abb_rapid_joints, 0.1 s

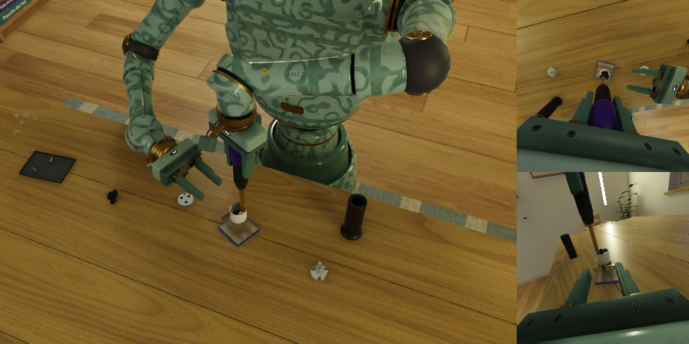R joints 13 40 -28 109 -77 43 -93, 443 -96 78, 34 93 -14, 94 -34 0, 44. L joints 120 10 -105 94 135 -92 81, 465 -5 213, 1 0 -100, -44 -90 0, 35. Torso joints 263. Base. Camera 1075 285 989, -60 -25 -76, -37 93 -1
T_ROB_R: MoveAbsJ [13.0,40.4,-28.4,108.5,-76.8,43.0,-92.5], vmax, fine, tool0;
T_ROB_R: g_MoveTo 44.1;
T_ROB_L: MoveAbsJ [119.6,10.1,-105.2,94.3,135.3,-92.4,81.3], vmax, fine, tool0;
T_ROB_L: g_MoveTo 34.6;
Set_torso [262.9];
Set_base [0.0,0.0,0.0];

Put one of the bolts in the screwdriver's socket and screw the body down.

T_ROB_L: MoveAbsJ [119.1,10.0,-105.4,94.0,135.4,-92.5,81.0], vmax, fine, tool0;
T_ROB_L: g_MoveTo 0.5;
